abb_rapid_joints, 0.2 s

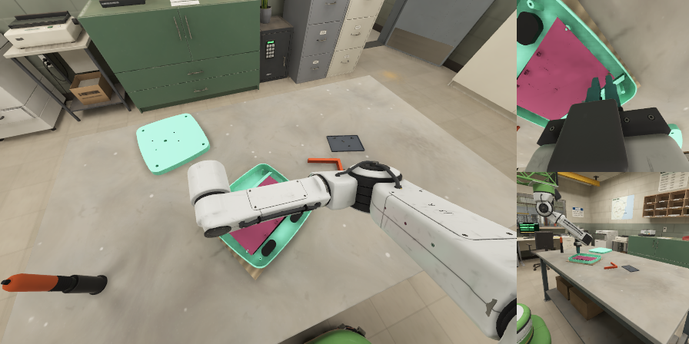R joints 31 53 -100 119 53 -100 -89, 707 205 835, 0 1 -100, 6 100 1, 12. Torso joints 451. Base. Head -20 56. Camera 509 171 1360, 52 -19 -83, -34 -94 0
MoveAbsJ [31.2,53.4,-100.0,119.0,53.4,-99.5,-88.6], vmax, fine, tool0;
g_MoveTo 11.9;
Set_torso [451.5];
Set_base [0.0,0.0,0.0];
Set_head [-19.9,56.1];

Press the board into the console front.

MoveAbsJ [34.0,54.5,-101.6,121.4,54.1,-99.5,-72.4], vmax, fine, tool0;
g_MoveTo 21.7;
Set_base [0.0,-0.1,0.0];
